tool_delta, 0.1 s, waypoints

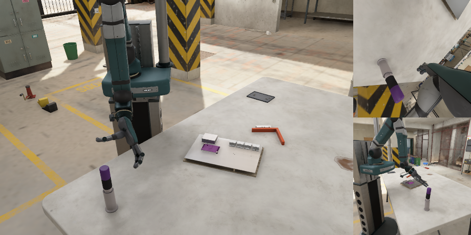R -241 612 862, -49 33 -81, 79 56 -24, 96, tips 14 -34 109, 20 127 108, 4 128 109. Base. Camera 815, -2 48 88, 100 4 0

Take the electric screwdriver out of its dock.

R500500500499499500500t501498498i501503499m500502499 B500500501
